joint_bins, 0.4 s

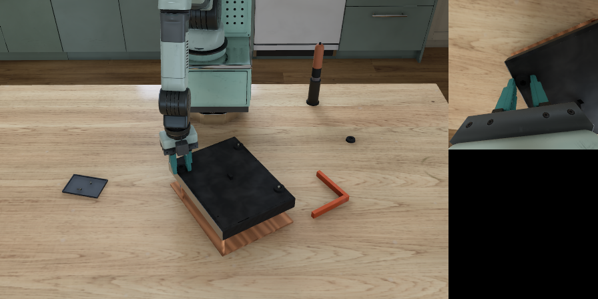R joints 7 44 1 115 -1 22 -25, 432 -79 109, 0 0 -100, -34 94 0, 31. Camera 1460 63 1033, -77 -1 -64, -1 100 -1

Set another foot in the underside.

128 130 128 128 128 127 128 73
